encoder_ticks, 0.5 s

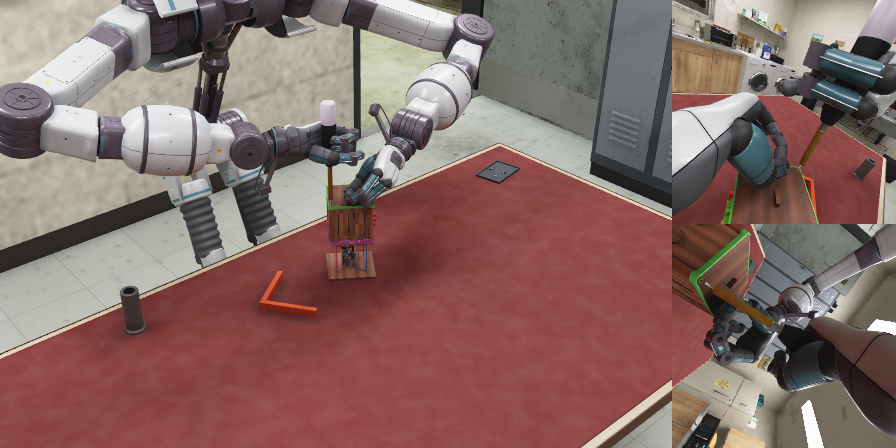R joints 103 65 -101 130 72 11 -88, 620 -35 353, 86 51 -2, -51 86 -1, 0, tips 47 75 129, 29 49 84, 7 48 83. L joints 84 51 -86 118 74 -14 51, 584 -58 218, -26 -77 -58, -89 43 -16, 0, tips 23 -52 133, 28 -64 135, 8 -54 85. Torso joints 485. Base. Camera 1909 -1136 1180, -67 53 -51, 63 78 -2
3215,2784,901,3524,2873,2170,1045,0,47,75,129,29,49,84,7,48,83,3008,2632,1075,3389,2889,1887,2627,0,23,-52,133,28,-64,135,8,-54,85,485,0,0,2048

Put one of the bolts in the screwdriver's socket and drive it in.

3220,2781,894,3521,2865,2169,1057,0,46,79,127,30,55,73,8,55,72,3008,2632,1074,3389,2891,1886,2626,0,25,-59,129,29,-59,132,8,-54,85,485,0,0,2048
